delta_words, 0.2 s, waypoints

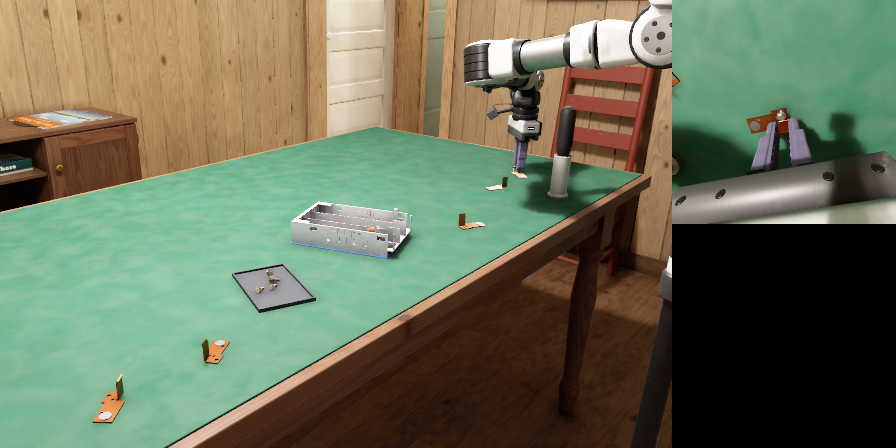R 498 434 1640, 0 100 0, -6 0 100, 14. Base. Camera 1224, 0 35 94, 100 0 0

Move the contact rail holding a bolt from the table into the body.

R right 0 close 5
